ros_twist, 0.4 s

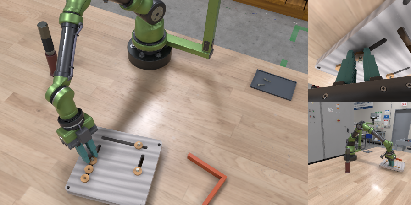R 513 63 57, 11 33 -94, -94 34 1, 18. Camera 917 466 957, -57 -28 -77, -44 90 1

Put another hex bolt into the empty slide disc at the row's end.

twist: {linear: {x: -0.003, y: -0.002, z: 0.009}, angular: {x: 0.00, y: 0.00, z: 0.00}}
gripper: {position: 0.018}
